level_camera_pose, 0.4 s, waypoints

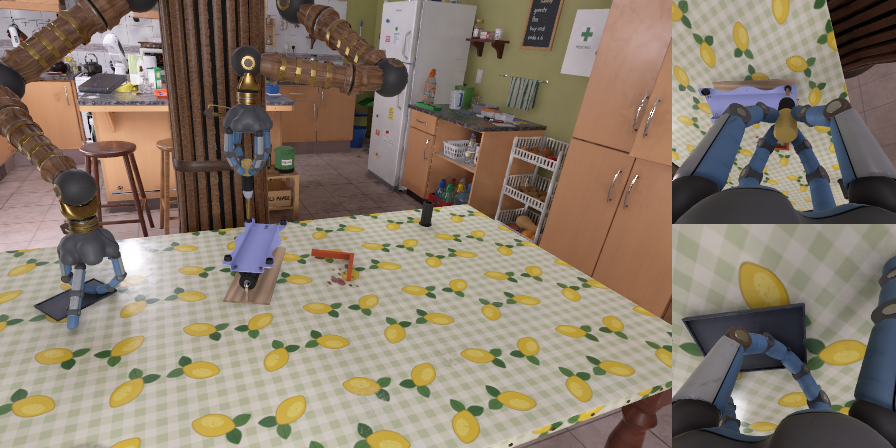R -563 631 879, 0 100 0, 99 0 14, 0, tips 0 -8 162, 144 0 159, 0 8 162, -144 0 159. L -227 366 1142, -1 100 -4, -65 3 76, 24, tips 0 27 177, 22 -1 178, 0 -16 177, -20 -1 177. Base. Camera 1394, 3 42 91, 100 -6 0
R359658470500600500599500514000t500500500i500500500m500500500r500500500 L443591535499600496435503576024t500500500i500500500m500500500r500500500 B500500500

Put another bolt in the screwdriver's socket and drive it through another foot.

R359654470t500500499i492500506m500499499r504500503 L443592535499600496435503576009t497465476i463512472m499523486r536510474
